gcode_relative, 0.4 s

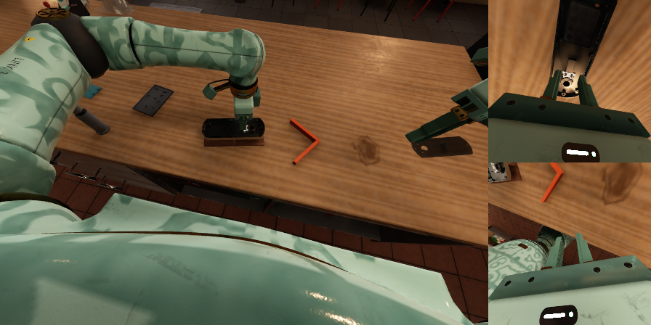R 436 -308 210, -17 38 -91, 38 -83 -41, 25. L 487 94 89, 0 2 -100, 97 26 0, 33. Base. Camera 160 13 507, 40 9 -91, 23 -97 0

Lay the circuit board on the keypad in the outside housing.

T2 G91 G1 X0.1 Y-0.4 Z12.1
